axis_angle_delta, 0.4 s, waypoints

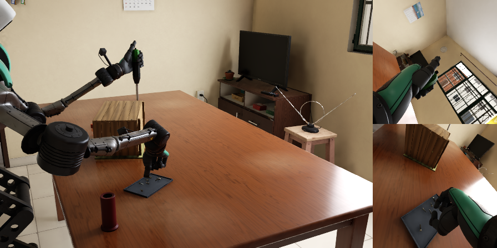R 513 -137 37, -16 9 -98, 47 88 1, 0, tips 17 36 106, 19 58 108, 6 43 74, -10 40 66, -21 39 59. L 696 376 368, 92 -31 25, -28 -95 -16, 0, tips 68 -94 78, 21 -38 83, 6 -29 72, -11 -30 72, -29 -44 76. Base. Camera 156 -1243 582, 39 87 -30, 91 -41 0

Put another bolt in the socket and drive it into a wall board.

right position: 0.0 0.0 -1.1; rotation: -0.53 -0.46 0.71 0.5; thumb: 0.0 0.0 0.0; index: 0.0 0.0 0.0; middle: 0.0 0.0 0.0; ring: 0.0 0.0 0.0; little: 0.0 0.0 0.0
left position: 0.1 0.2 -0.7; rotation: -0.96 -0.07 0.28 0.5; thumb: -0.4 -0.1 0.1; index: 0.0 0.0 -0.2; middle: 0.0 -0.2 -0.5; ring: 0.0 0.0 -0.3; little: 0.0 0.0 -0.1
base: 0.0 0.0 0.0
